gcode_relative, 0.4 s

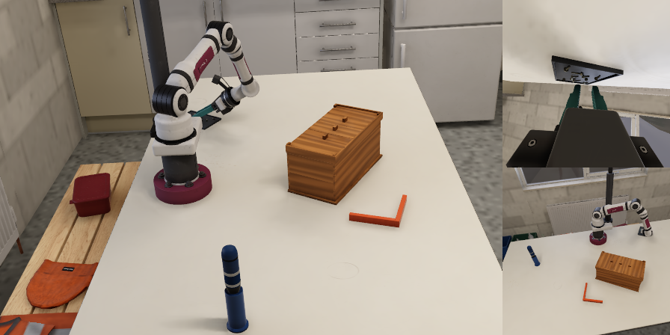R -12 458 33, -82 26 -50, -31 -95 0, 22. Camera 363 -1603 975, -8 87 -49, 100 5 -8

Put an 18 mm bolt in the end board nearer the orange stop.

G91 G1 X-3.0 Y1.0 Z-3.6 A0.0 B0.0 C0.0 S10.7
